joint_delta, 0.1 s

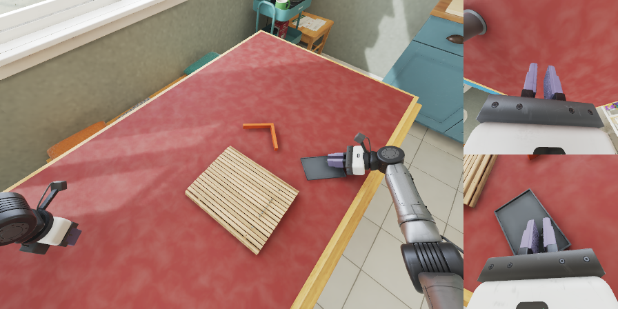R joints 38 36 -21 48 102 -77 89, 617 -383 25, 31 81 -50, 93 -36 0, 12. L joints 64 89 -83 129 77 -76 33, 330 420 129, 0 0 -100, -15 -99 0, 16. Torso joints 384. Base. Head 0 58. Camera 229 0 679, 54 0 -84, 0 -100 0

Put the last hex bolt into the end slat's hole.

R500499500496500500497488 L500501500500500500500500 B500500500 E499500
